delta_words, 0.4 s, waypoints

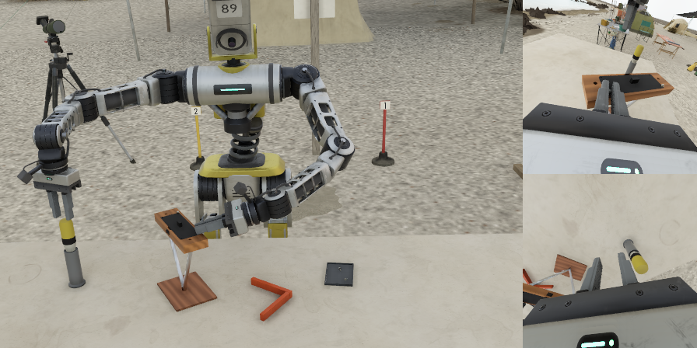R -538 650 1388, 0 100 0, -93 0 38, 30. L -188 699 1373, -97 24 -8, -9 0 100, 6. Base. Camera 922, -2 38 93, 100 4 0

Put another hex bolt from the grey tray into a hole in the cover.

R right 0 tipaway 0 close 1 L left 1 down 2 away 1 close 1 B500500500
